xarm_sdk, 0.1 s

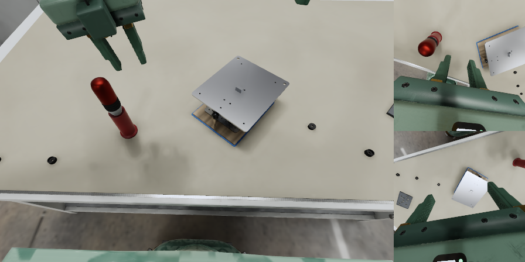R 386 -143 378, 0 0 -100, 0 100 0, 110. L 476 132 230, 12 -9 -99, 27 -96 12, 36. Base. Camera 202 2 446, 51 1 -86, 3 -100 0
right.set_servo_cartesian([385.9, -143.4, 378.4, 180.0, 0.3, 180.0])
right.set_gripper_position(850)
left.set_servo_cartesian([476.3, 132.1, 230.1, 172.9, -4.9, 16.2])
left.set_gripper_position(275)
base.move(0.0, 0.0, 0.0)

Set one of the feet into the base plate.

right.set_servo_cartesian([386.0, -143.3, 378.3, 180.0, 0.2, 180.0])
left.set_servo_cartesian([459.9, 182.8, 228.5, 173.0, -6.4, 8.8])
base.move(0.1, 0.0, 0.0)
